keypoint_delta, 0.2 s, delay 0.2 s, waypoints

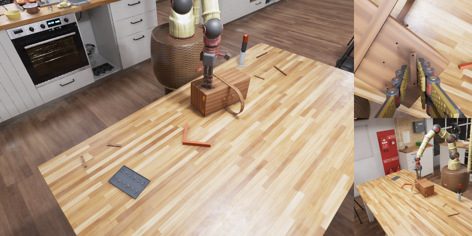R 144 654 982, 0 100 1, -34 1 -94, 17. Base. Camera 1587, -2 67 74, 100 2 0

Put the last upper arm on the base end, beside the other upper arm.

R500496500498500496502500505
